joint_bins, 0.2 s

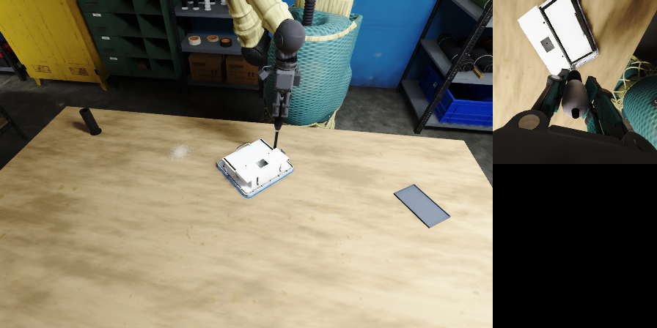R joints 156 10 54 114 -31 -61 134, 511 103 220, 4 0 -100, -93 -37 -4, 32. Torso joints 394. Base. Camera 1216 382 750, -59 -34 -73, -50 87 -1

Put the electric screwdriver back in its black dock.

128 128 128 129 128 129 128 0 128 128 128 128
